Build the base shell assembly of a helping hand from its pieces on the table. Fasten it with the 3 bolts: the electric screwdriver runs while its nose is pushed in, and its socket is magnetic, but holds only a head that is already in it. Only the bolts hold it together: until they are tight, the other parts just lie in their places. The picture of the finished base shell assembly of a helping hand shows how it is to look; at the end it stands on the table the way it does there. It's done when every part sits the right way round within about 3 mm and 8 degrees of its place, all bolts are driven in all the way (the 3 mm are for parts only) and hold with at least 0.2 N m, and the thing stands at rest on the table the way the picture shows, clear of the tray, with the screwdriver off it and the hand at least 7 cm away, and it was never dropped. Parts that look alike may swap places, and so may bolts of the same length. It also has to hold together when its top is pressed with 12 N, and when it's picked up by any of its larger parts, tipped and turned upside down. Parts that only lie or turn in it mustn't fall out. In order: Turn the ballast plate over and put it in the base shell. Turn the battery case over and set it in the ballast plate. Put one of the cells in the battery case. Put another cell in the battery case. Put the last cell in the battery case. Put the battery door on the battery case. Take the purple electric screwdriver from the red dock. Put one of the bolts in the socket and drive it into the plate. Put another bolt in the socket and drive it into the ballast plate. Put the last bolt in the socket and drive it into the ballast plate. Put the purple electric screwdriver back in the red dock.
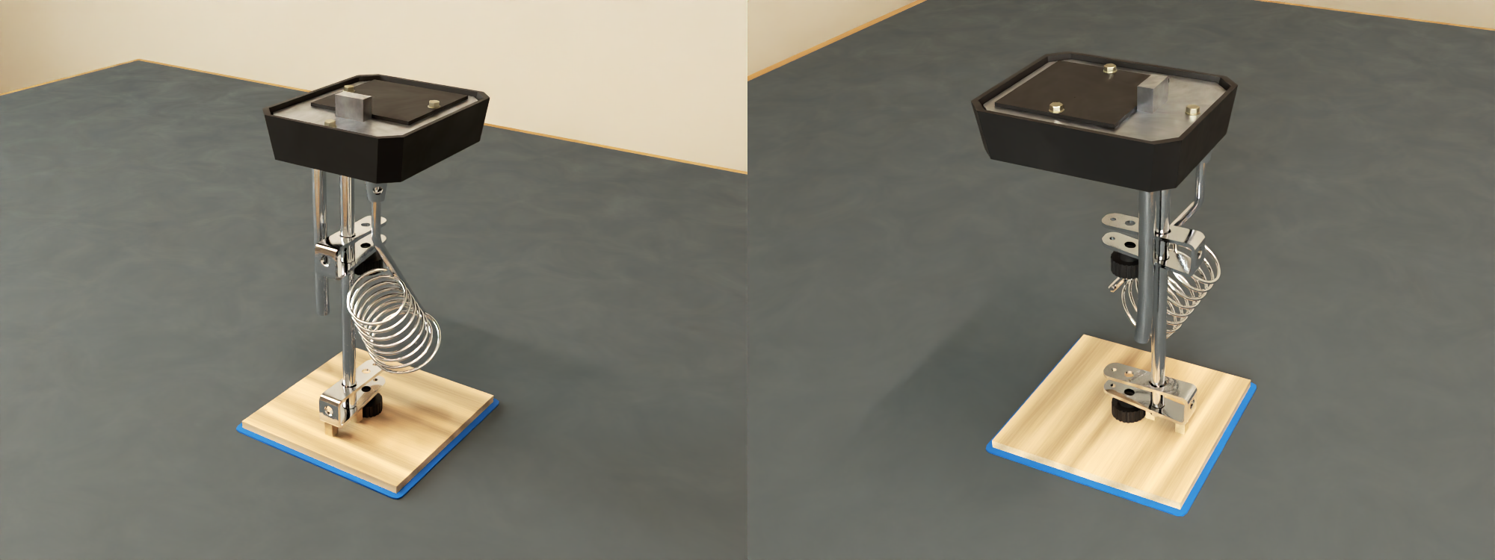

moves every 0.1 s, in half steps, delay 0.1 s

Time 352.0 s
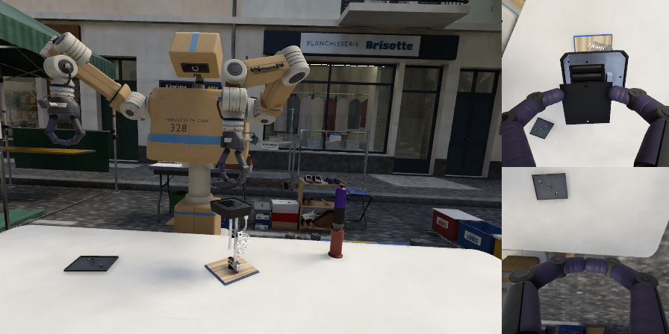C508 R357518446501600499400501501000t500493629i500506629e326438489 L489537430501600499561499421050t500534636i500468636e530448459

hold
hold
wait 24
L503506505498502500500
L506518507
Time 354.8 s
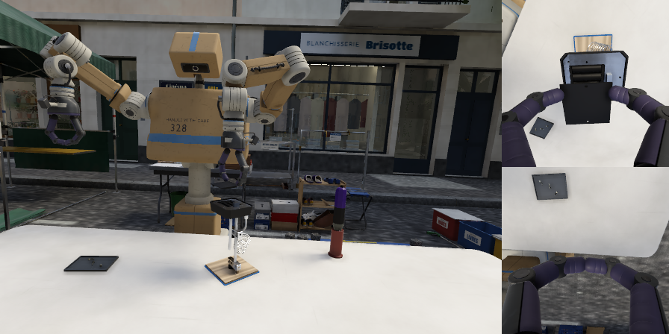C508 R357518446501600499400501501000t500493629i500506629e326438490 L489538430501600499561499421050t500534636i500468636e531449459

L511530510496500501500
L513536511
L511536512496500501500
L509534510
